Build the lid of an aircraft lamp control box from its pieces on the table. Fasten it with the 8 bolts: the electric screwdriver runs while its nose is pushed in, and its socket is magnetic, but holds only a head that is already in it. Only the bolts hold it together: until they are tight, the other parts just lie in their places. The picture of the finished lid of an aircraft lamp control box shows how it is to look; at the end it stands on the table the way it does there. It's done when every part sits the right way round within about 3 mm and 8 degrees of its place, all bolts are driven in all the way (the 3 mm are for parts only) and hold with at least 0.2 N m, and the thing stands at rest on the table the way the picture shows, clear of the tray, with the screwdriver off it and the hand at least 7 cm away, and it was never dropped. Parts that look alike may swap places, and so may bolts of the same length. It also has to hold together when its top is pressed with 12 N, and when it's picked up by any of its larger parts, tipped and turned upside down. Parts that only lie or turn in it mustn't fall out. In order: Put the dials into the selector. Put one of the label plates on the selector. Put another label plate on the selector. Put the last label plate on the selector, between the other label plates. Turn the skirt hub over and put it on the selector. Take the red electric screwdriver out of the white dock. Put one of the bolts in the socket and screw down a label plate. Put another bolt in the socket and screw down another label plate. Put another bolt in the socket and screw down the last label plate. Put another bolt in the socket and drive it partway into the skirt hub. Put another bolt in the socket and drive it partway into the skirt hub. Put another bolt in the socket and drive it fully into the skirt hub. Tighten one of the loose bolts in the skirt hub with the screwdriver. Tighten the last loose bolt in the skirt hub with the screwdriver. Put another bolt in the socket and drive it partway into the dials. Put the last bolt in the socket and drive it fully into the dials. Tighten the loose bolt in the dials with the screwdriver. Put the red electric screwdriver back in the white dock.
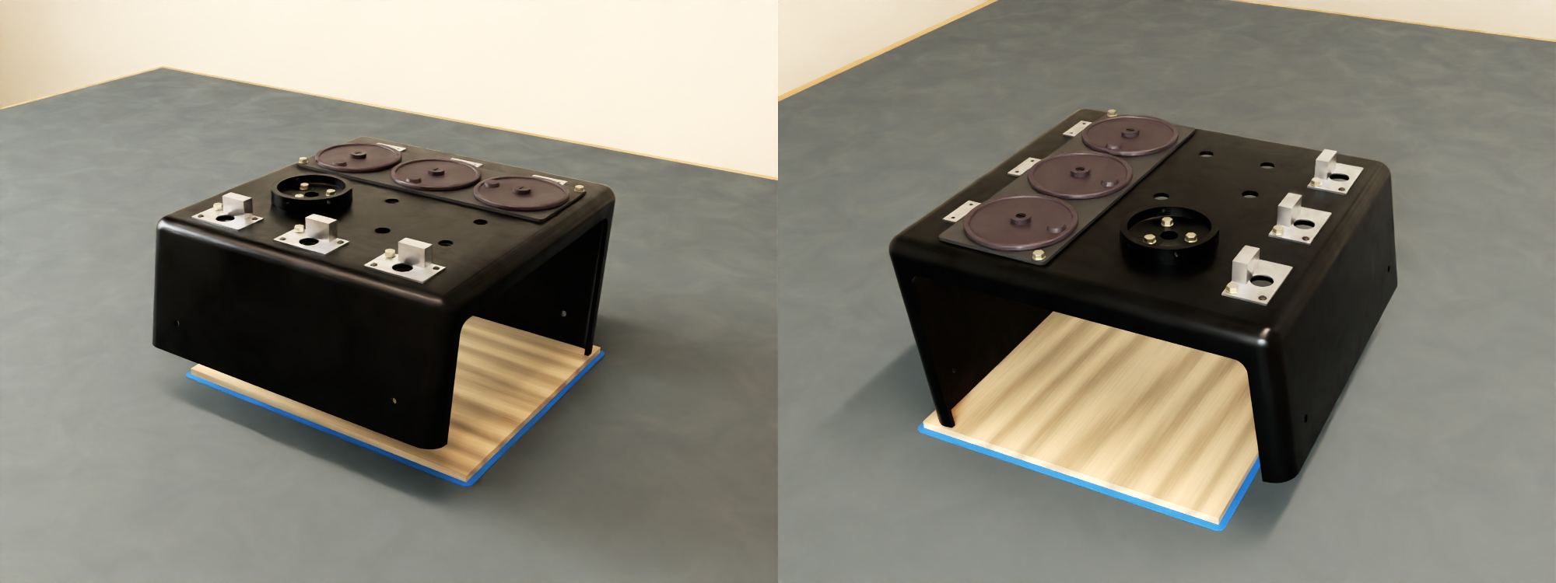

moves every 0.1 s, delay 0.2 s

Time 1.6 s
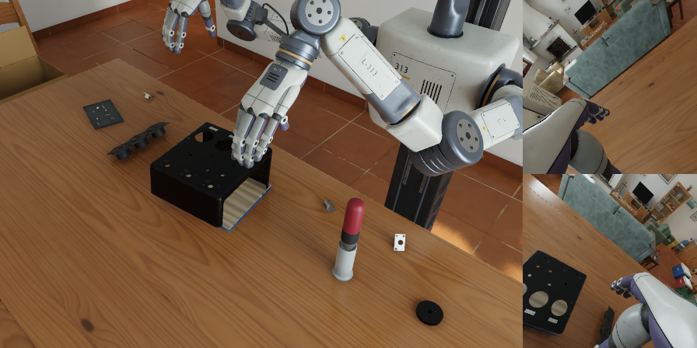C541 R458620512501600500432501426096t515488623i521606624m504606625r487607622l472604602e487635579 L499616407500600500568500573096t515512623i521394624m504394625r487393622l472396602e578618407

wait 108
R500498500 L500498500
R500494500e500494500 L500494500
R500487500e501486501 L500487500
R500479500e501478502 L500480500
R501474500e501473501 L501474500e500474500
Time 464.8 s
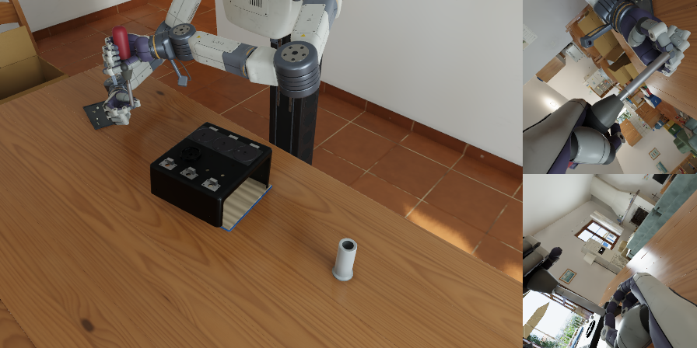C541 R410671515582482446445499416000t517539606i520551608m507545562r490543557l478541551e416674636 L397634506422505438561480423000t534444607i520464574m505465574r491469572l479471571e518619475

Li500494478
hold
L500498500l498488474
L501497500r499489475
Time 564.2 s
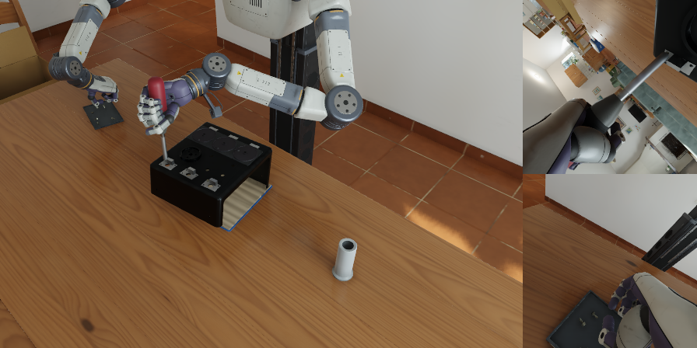C541 R366705574488598513573500568002t518534606i519560608m506543574r490540566l479539560e377624617 L436643452478506403595480478000t535442606i519466573m505465574r491470572l479472570e547654490

hold
L500500500t499487493
hold
Le497513511
hold
Lt499487492
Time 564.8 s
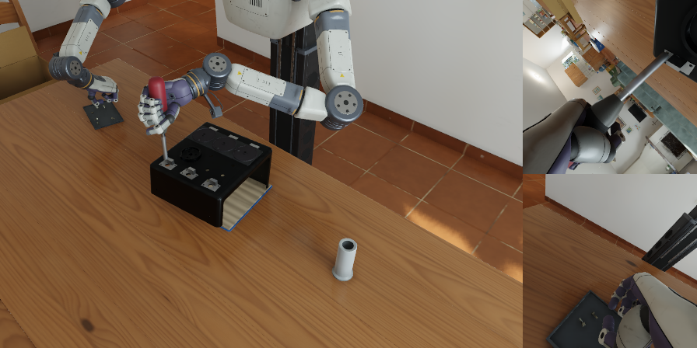C541 R366705574488598513573500568002t518534606i519560608m506543574r490540566l479539560e377624617 L436643452478506403595480478000t535442606i519466573m505465574r491470572l479472570e548654490

hold
hold
hold
hold
hold
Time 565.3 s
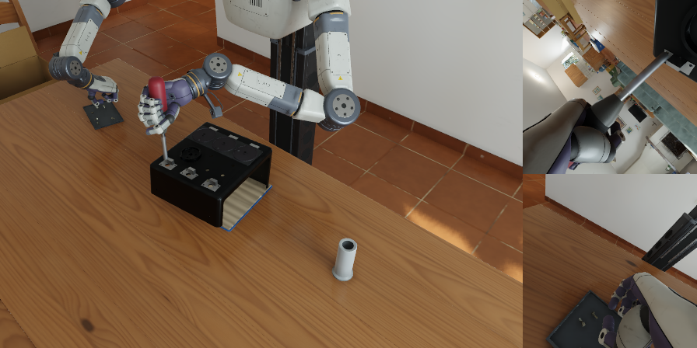C541 R366705574488598513573500568002t518534606i519560608m506543574r490540566l479539560e377624617 L436643452478506403595480478000t535442606i519466573m505465574r491470572l479472570e547658493

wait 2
L500501500
L498503501
L498504501
L499505501t499488493
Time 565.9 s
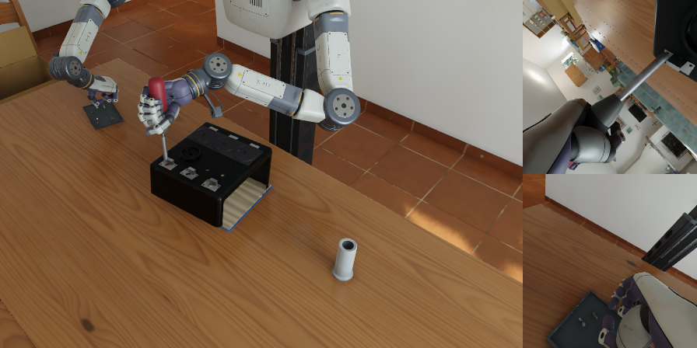C541 R366705574488598513573500568002t518534606i519560608m506543574r490540566l479539560e377624617 L436643452478506403595480478000t535442606i519466573m505465574r491470572l479472570e546658493

hold
L499504501
L499505501
hold
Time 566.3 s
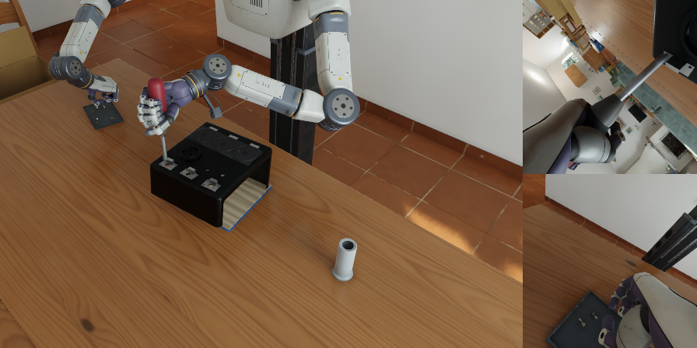C541 R366705574488598513573500568002t518534606i519560608m506543574r490540566l479539560e377624617 L436643453478506403595480478000t535442605i519466573m505465574r491470572l479472570e546658493

L500505501
hold
hold
L500505501
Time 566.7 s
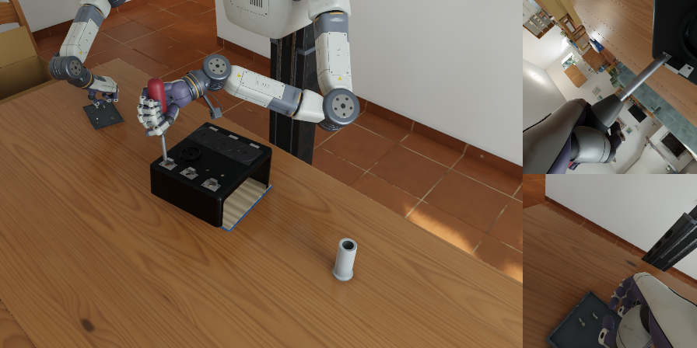C541 R366705574488598513573500568002t518534606i519560608m506543574r490540566l479539560e377624617 L436644453478506403595480478000t535442605i519466573m505465574r491470572l479472570e546658493

Lt499488494
L500505501
L500505501
hold
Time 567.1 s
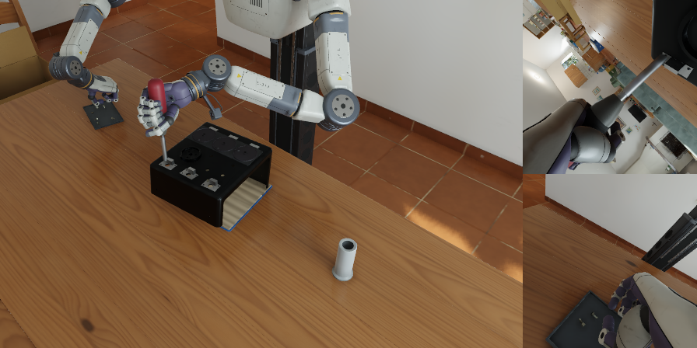C541 R366705574488598513573500568002t518534606i519560608m506543574r490540566l479539560e377624617 L436644453478506403595480478000t535442606i519466573m505465574r491470572l479472570e546658493

L500505501
L500506501
hold
hold
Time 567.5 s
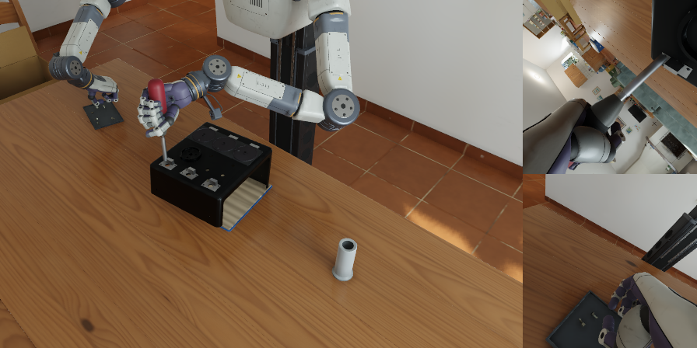C541 R366705574488598513573500568002t518534606i519560608m506543574r490540566l479539560e377624617 L436644453478506403595480478000t536442606i519466573m505465574r491470572l479472570e546658493

L499505501
hold
Lt499487492
L500505501
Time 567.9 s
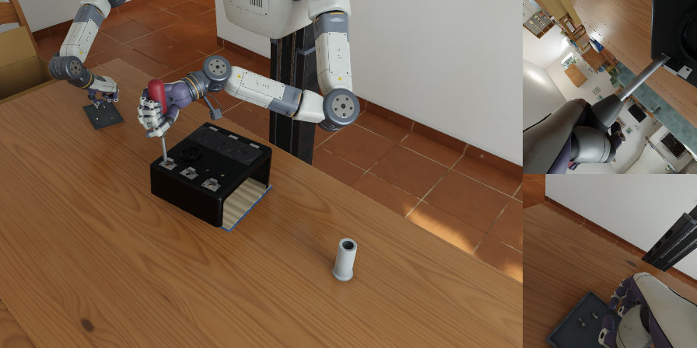C541 R366705575488598513573500568002t518534606i519560608m506543574r490540566l479539560e377624617 L436644453478506403595480478000t536442606i519466573m505465574r491470572l479472570e546658494

Li501491484
L500505501
hold
hold
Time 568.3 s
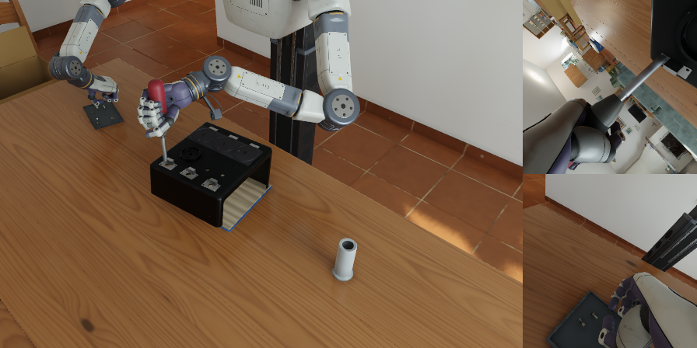C541 R366705575488598513573500568002t518534606i519560608m506543574r490540566l479539560e377624617 L436644453478506403595480478000t536442606i519466573m505465574r491470572l479472570e546658494

L500506501t498488493
hold
hold
L499505501
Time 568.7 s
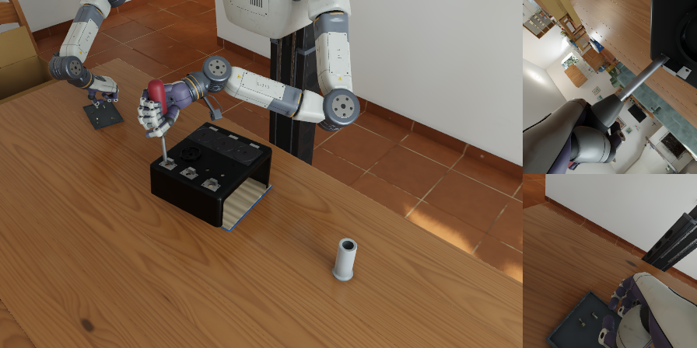C541 R366705575488598513573500568002t518534606i519560608m506543574r490540566l479539560e377624617 L436645453478506403595480478000t535442605i519466573m505465574r491470572l479472570e546658494

hold
hold
L500505501t499488494
hold
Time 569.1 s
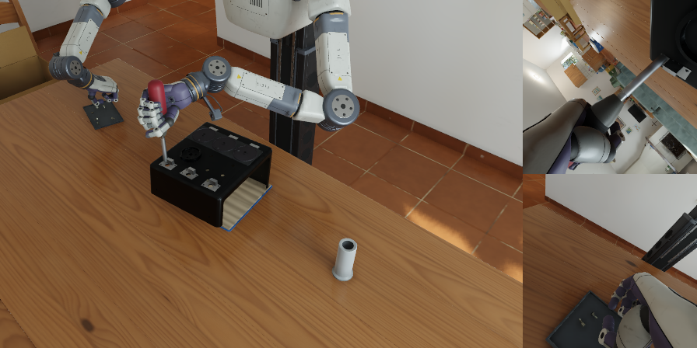C541 R366705574488598513573500568002t518534606i519560608m506543574r490540566l479539560e377624617 L436645452478506403595480478000t535442605i519466573m505465574r491470572l479472570e546658494

hold
hold
L500506501t499488493
hold
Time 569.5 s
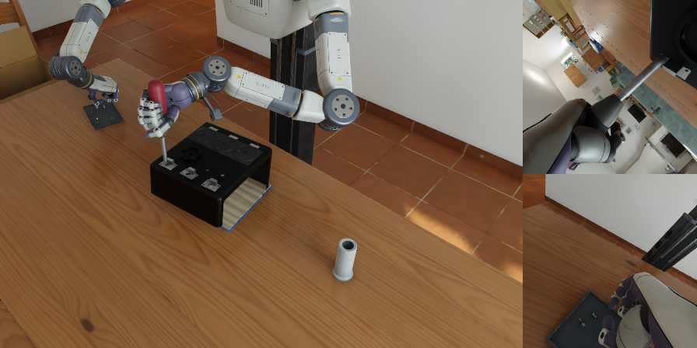C541 R366705575488598513573500568002t518534606i519560608m506543574r490540566l479539560e377624617 L436645452479506403595480478000t535442606i519466573m505465574r491470572l479472570e546658494

hold
hold
hold
Le498512511
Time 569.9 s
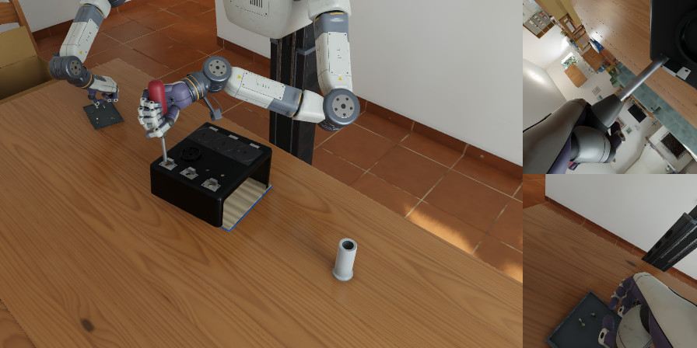C541 R366705575488598513573500568002t518534606i519560608m506543574r490540566l479539560e377624617 L436645452478506403595480478000t535442606i519466573m505465574r491470572l479473570e546658494

hold
hold
L499503502
L500499502
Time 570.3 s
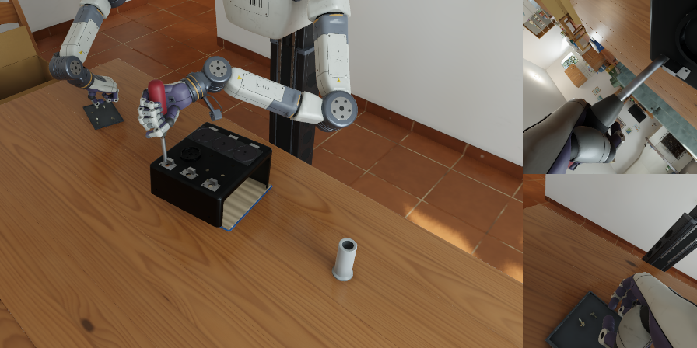C541 R366705575488598513573500568002t518534606i519560608m506543574r490540566l479539560e377624617 L436645452478506403595480478000t535442606i519466573m505465574r491470572l479473570e545661496

L500496502
L500496502m501492477
L500496502
L500494502
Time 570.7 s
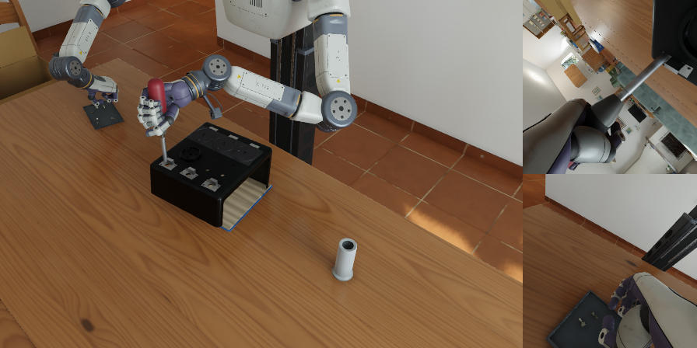C541 R366705574488598513573500568002t518534606i519560608m506543574r490540566l479539560e377624617 L436644453478506403595480478000t535442606i519466573m505465574r491470572l479473570e545661495

L500493502
L499492503
L498495503
L498497503
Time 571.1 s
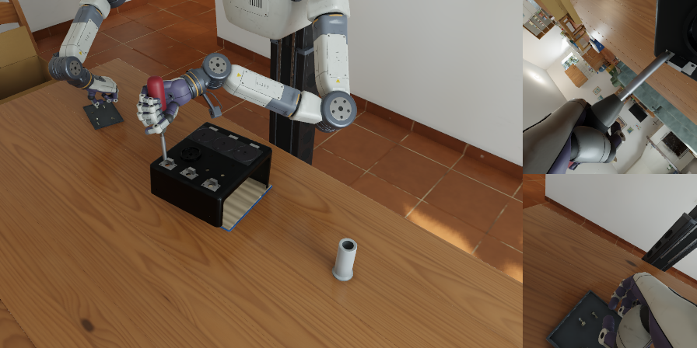C541 R366705574488598513573500568002t518534606i519560608m506543574r490540566l479539560e377624617 L436642453478505403595480478000t536442606i520466573m506465574r491470572l479472570e545660495

L499498502
hold
hold
L500499501
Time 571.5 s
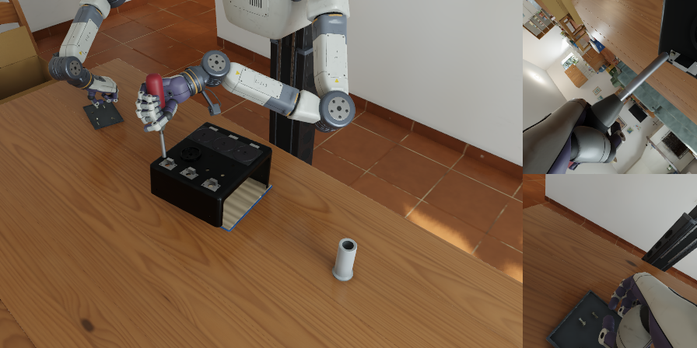C541 R366705574488598513573500568002t518534606i519560608m506543574r490540566l479539560e377624617 L435641454478505403595479478000t536442606i520466573m506465574r491470572l479472570e544660495

Li501491483m500492477
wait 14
Lm499492477
hold
hold
hold
hold
hold
Lm500492477
hold
hold
Li500490484
hold
hold
hold
hold
Lm501492477
hold
hold
hold
Li501491484
hold
hold
hold
hold
Lm500492477
hold
hold
hold
Lt499488493
hold
hold
hold
hold
hold
hold
hold
hold
hold
hold
hold
hold
hold
Lt498488494
hold
hold
hold
hold
Lm499492477
hold
hold
hold
Lt499488493i501491483
R499502501 Lm500492477
R498504503
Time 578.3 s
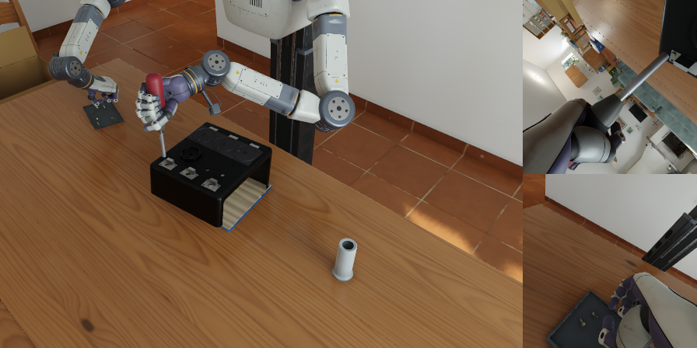C541 R366705574488598513573500568002t518534606i519560608m506543574r490540566l479539560e377624617 L435641454478505403595479478000t535442606i519466573m505465574r491470572l479472570e544660495

R497508506
R495512508
R495513507
R497510503
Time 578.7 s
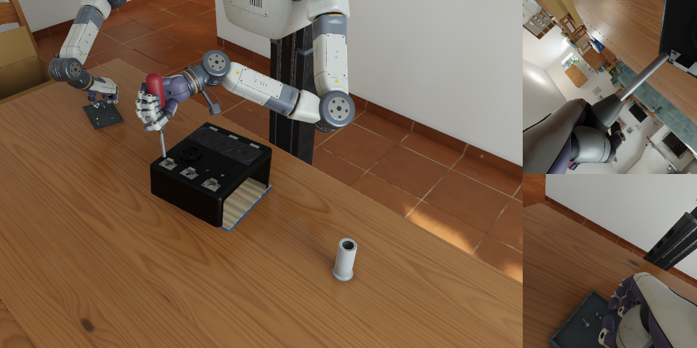C541 R365708576488598513573500568002t518534606i519560608m506543574r490540566l479539560e377624618 L435641454478505403595479478000t536442606i520466573m505465574r491470572l479472570e544660495

R499507501
R500504500
R500502500 Lm501492477
hold
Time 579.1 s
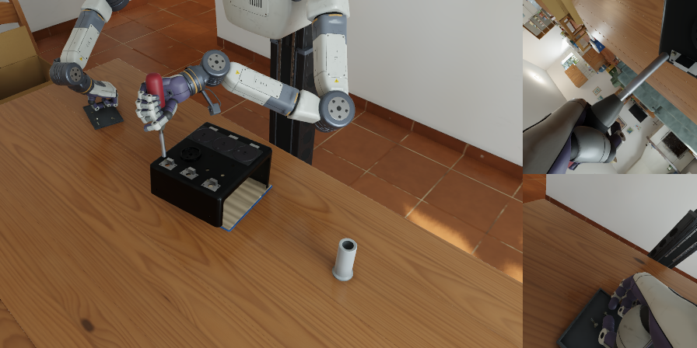C541 R364712577488598513573500568002t518534606i519560608m506543574r490540566l479539560e377626617 L435641454478505403595479478000t536442606i520466573m505465574r491470572l479472570e544660495

hold
Ri499500500
hold
hold
Ri500499500
R500501500 Lt498487493
R500502500 Lm500492477
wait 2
R500503500
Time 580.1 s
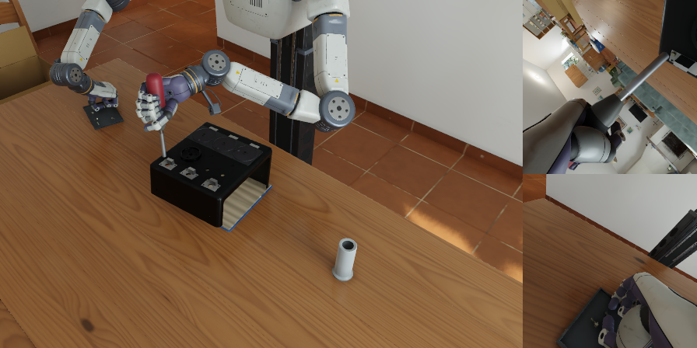C541 R364712577488598513573500568002t518534606i518560608m506543574r490540566l479539560e378627617 L435641454478505403595480478000t536442606i520466573m506465574r491470572l479472570e544660495

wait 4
Rt500502500i500497500
Rt500504500i501495500 Li501490484
hold
Ri501495500
Rt499502500i500495500
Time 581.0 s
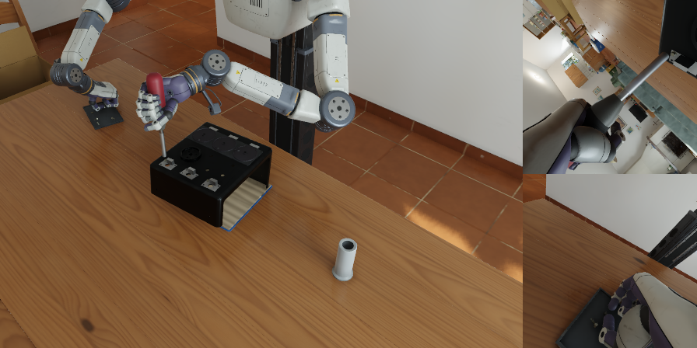C541 R364712577488598513573499568000t518537606i518558608m506543574r490540566l479539560e378627617 L435641454478505403595480478000t536442606i520466573m506465574r491470572l479472570e544660495

Ri500495500 Lt498487492
Rt500497500i501495499
Rt500500499m500500499l500500499
R500501501t500503499i500498499m500500497r500500497l500500498
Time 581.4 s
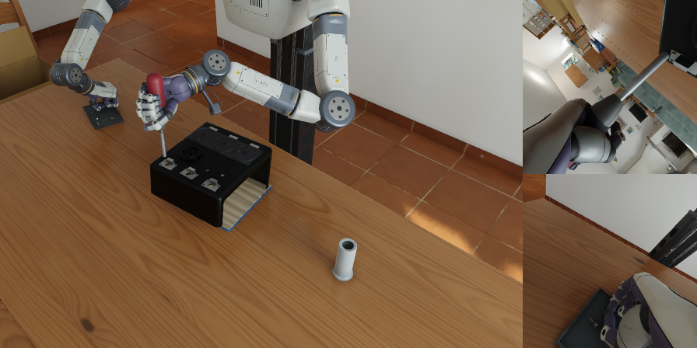C541 R364712577488598513573500568000t517539606i519553608m506543574r490540566l479539560e378627617 L435641454478505403595480478000t536442606i520466573m506465574r491470572l479472570e544660495

R500501501t500503499l501500497
R500502501m500500497r500500497 Lt499488493m499492477
Rm500500497r500500497l501501497
Rm500500497
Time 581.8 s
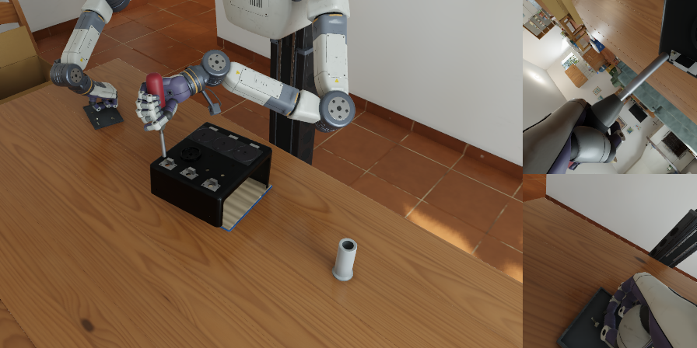C541 R364712577488598513573500568000t517539605i519552607m506543571r490540563l479539557e378627617 L435641454478505403595480478000t535441605i520466573m506465574r491470572l479472570e544660495

Rm500500497r500501498
R500503500r500501498l500501499
Rm500501498 Lt498488494
Rr500501499 Lm500492477
Rl500500499
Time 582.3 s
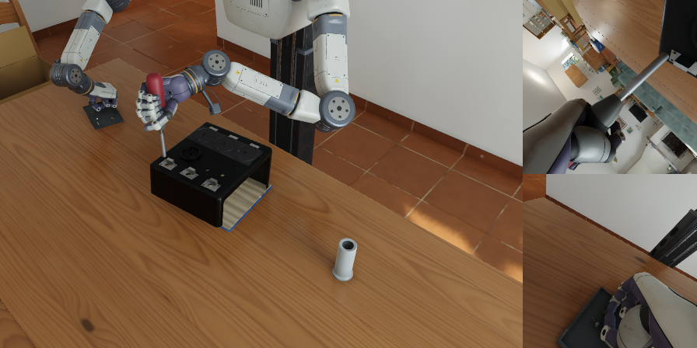C541 R364713577488598513573500568000t517539605i519552607m506543567r490541560l479540554e378627617 L435641454478505403595480478000t536441605i520466573m505465574r491470572l479472570e544660495

hold
Lt499488493
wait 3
Lm501492477
hold
hold
Ri500498499e504513506
hold
Li500490483
R501501501t501504499i501496498m500500499r500501498l500501499
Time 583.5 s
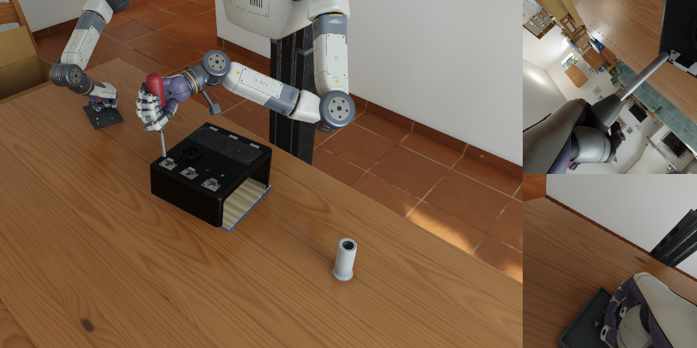C541 R364713577488598513573500568000t517539605i519552607m506544566r490542559l479540553e378629617 L435641454478505403595480478000t536442606i520466573m506465574r491470572l479472570e544660495

R501500501m500500498
R500496501m500500497r500501498l500501498 Lm500492477
R500492501r499501498
R500487501t500504498
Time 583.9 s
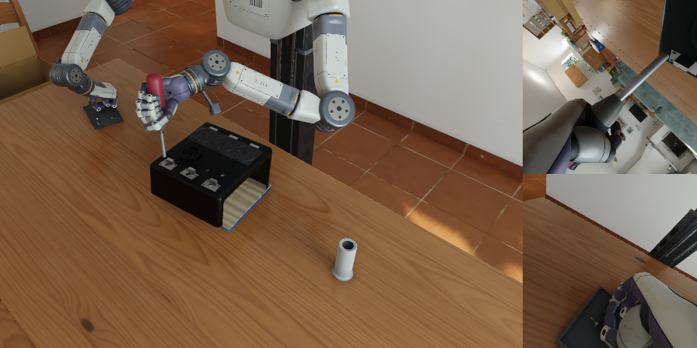C541 R364713577488598513573500568000t518539605i520551607m506544565r490542558l479541553e379630618 L435641454478505403595479478000t536442606i519466573m506465574r491470572l479472570e544660495

R501484500m500501499 Lt498488494
R500485500
R500488500
R500493500
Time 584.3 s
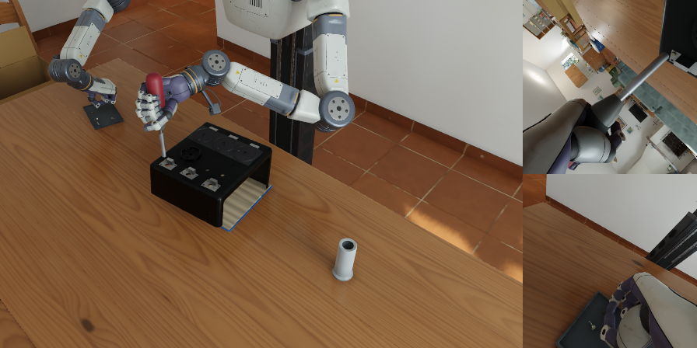C541 R364708577488598513573500568000t518539606i520552608m506545563r490543556l478542551e377628620 L435641454478505403595479478000t536442606i519466573m506465574r491470572l479472570e544660495

Li501491484
hold
hold
hold
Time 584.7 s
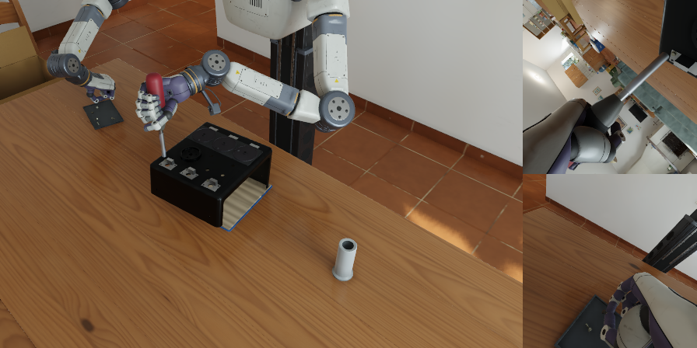C541 R364705577488598513573500568000t518539606i520552608m506545563r489543556l478542551e377626621 L435641454478505403595479478000t535442606i519466573m505465574r491470572l479472570e544660495

hold
Lt499488493
hold
hold
hold
Lt498488493
hold
hold
hold
hold
hold
hold
Lm500492477
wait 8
Lt499488494
hold
Li501491483
hold
Lr498489474
hold
hold
hold
Lt499488492
hold
hold
hold
hold
Lr499488474
Lt498489494
L499499501
R502499498499503499500 L498497504501501500500t498489495
R503497495498507497500 L495494508501502500500
R506494490497512494500 L489491517501505500500
R509492486496517492500 L483490526501507500500
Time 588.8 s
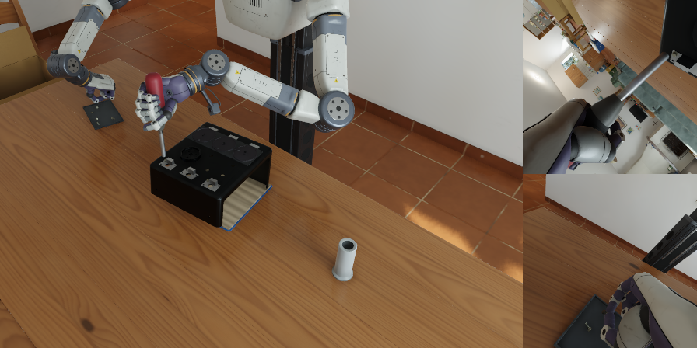C541 R364705577489599513574500567000t518539606i520552608m506545563r489543556l478542551e377627621 L434641455478505403595480477000t536441605i520466573m505465574r491470571l479472570e543660495

R512490482494522491500 L478490535501510500500i501490484
R513489481493525489500 L474490541501512500500
R513489480494526488500 L471491545500513499500
R513490480495526488500 L470491545500513499500
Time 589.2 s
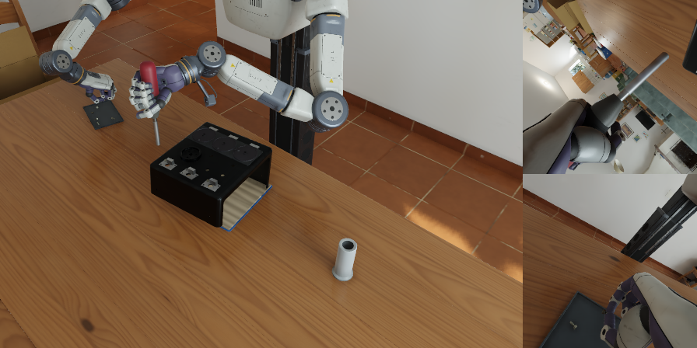C541 R368702571501600508587495549000t518539606i520552607m506545563r489543556l478542551e377628620 L428638464469505405593480468000t536442606i520466573m505465574r491470571l479472570e539660495

R512490479497526487500 L470492544501513500500
R512489480499525486500 L471492542501513500500
R512490481501524484500 L472492542501513500500
R512490482503523483500i501495497 L473491541501513500500
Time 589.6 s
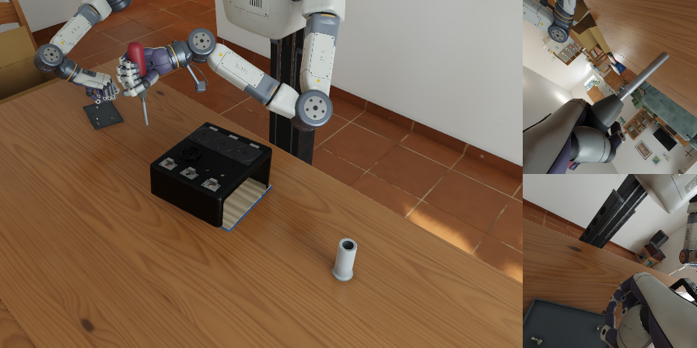C541 R374697562519598498597482515000t517539606i520552607m506545563r489543556l478542551e378630622 L415634483452505412585479452000t536442606i520466573m505465574r491470571l479472570e529660495

R511491483504523483500 L475493538501512500500
R511491483504523483500 L479495532501510499500
R511491483504523483500t500505498 L485498523500507499500t499488493
R512491483505522482500 L491499515500504500500
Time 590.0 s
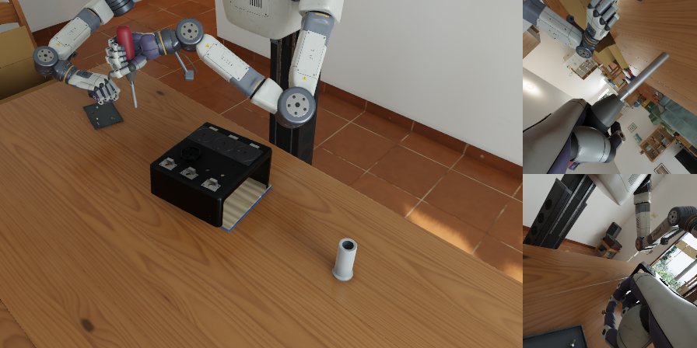C541 R380693554540592492590460482000t517539606i520551607m506545563r489543556l478542551e379634623 L403631500438505422576480438000t536442606i520466573m505465574r491470571l479472570e518658497

R512491484506521481500 L496501506501502500500
R511492483507520480500i500496497
R510493484508518479500 L501501499
R511494484508517478500 L501500500t498488493
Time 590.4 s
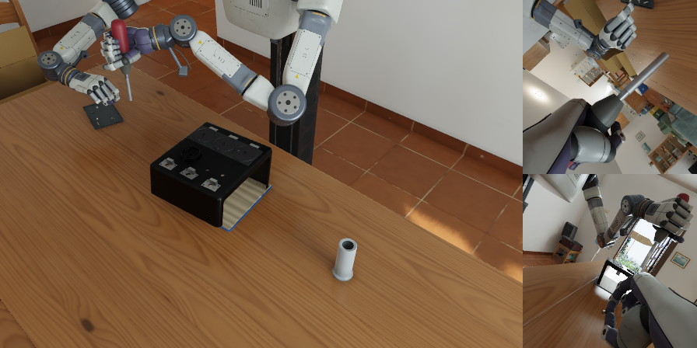C541 R386689547558580484567442453000t517539606i520551608m506545563r489543556l478542551e381638626 L398631507433504426572479433000t536442606i520466573m505465574r491470571l479472570e514658498

R511494485509517478500t501504498
R511494485509517478500 L500499501500500499500
R511493485509517478500
R511494485509517478500
